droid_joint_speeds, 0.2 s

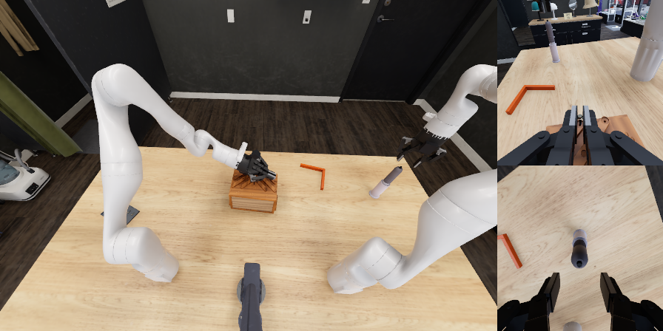R joints -47 24 -19 84 8 73 -2, 439 -593 1030, 0 0 -100, -50 -87 0, 50. L joints -5 47 -29 115 -77 48 156, 393 -57 951, -17 -91 -37, -98 20 -5, 6. Camera -83 4 1581, 64 4 -77, 6 -100 0

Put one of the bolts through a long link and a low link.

[0.00, 0.00, 0.00, 0.00, 0.00, 0.00, 0.00, 0.42, 0.08, 0.12, -0.03, -0.01, -0.14, -0.10, 0.15, 0.94]
